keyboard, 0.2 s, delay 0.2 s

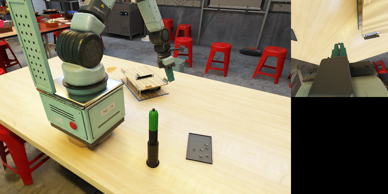R 128 437 913, 30 95 -3, -28 12 95, 6. Camera 579, 0 51 86, 100 1 0

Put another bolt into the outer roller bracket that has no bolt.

> a44 f7 w5 k1 q2 j6 x6
